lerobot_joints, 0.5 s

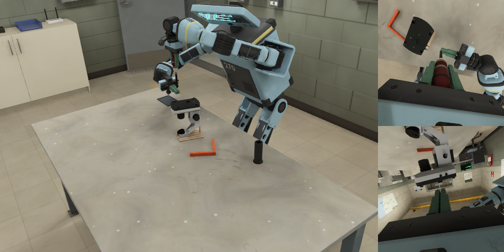R joints 70 47 -54 105 129 -45 111, 481 -67 219, 3 98 -18, -100 3 0, 2. L joints 138 0 -86 69 -70 102 -107, 483 -56 389, 0 0 -100, 1 -100 0, 31. Torso joints 421. Base. Camera 1371 1522 983, -45 -75 -48, -84 54 -6
{"right_j1.pos": 69.8, "right_j2.pos": 46.6, "right_j3.pos": -53.7, "right_j4.pos": 104.9, "right_j5.pos": 129.0, "right_j6.pos": -45.0, "right_j7.pos": 111.5, "right_grip.pos": 1, "left_j1.pos": 137.8, "left_j2.pos": -0.2, "left_j3.pos": -85.6, "left_j4.pos": 69.1, "left_j5.pos": -69.9, "left_j6.pos": 101.5, "left_j7.pos": -107.2, "left_grip.pos": 28, "t1.pos": 421.3, "forward.pos": 0.0, "left.pos": 0.0, "turn_left.pos": 0.0}

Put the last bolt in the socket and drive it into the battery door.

{"right_j1.pos": 69.8, "right_j2.pos": 46.6, "right_j3.pos": -53.7, "right_j4.pos": 105.0, "right_j5.pos": 129.0, "right_j6.pos": -44.9, "right_j7.pos": 111.5, "right_grip.pos": 0, "left_j1.pos": 136.8, "left_j2.pos": 0.2, "left_j3.pos": -86.0, "left_j4.pos": 70.7, "left_j5.pos": -70.5, "left_j6.pos": 100.5, "left_j7.pos": -106.4, "left_grip.pos": 19, "t1.pos": 421.4, "forward.pos": 0.0, "left.pos": -0.2, "turn_left.pos": 0.0}
